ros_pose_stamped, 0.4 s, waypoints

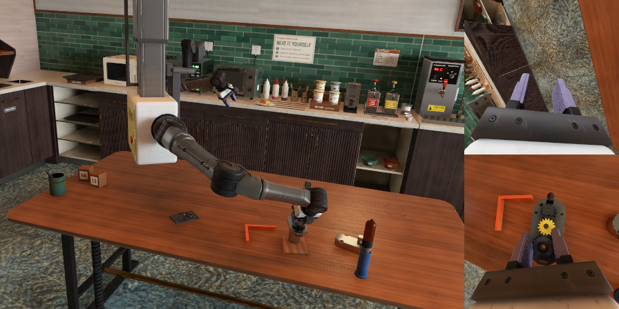R 478 -560 149, 6 67 -74, 99 -14 -4, 35. L 528 402 398, 56 15 -82, -79 -21 -58, 43. Base. Camera -276 -1739 867, 34 88 -33, 94 -34 6
right_pose: {position: {x: 0.4782, y: -0.5601, z: 0.1495}, orientation: {x: -0.709, y: -0.607, z: -0.259, w: 0.249}}
right_gripper: {position: 0.0354}
left_pose: {position: {x: 0.5277, y: 0.4022, z: 0.3982}, orientation: {x: -0.757, y: 0.579, z: -0.184, w: 0.241}}
left_gripper: {position: 0.0427}
base: {forward: 0.0000, left: 0.0000, turn_left: 0.000}

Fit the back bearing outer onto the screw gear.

right_pose: {position: {x: 0.4785, y: -0.5605, z: 0.1443}, orientation: {x: -0.705, y: -0.612, z: -0.268, w: 0.238}}
right_gripper: {position: 0.0014}
base: {forward: -0.0001, left: 0.0001, turn_left: 0.000}
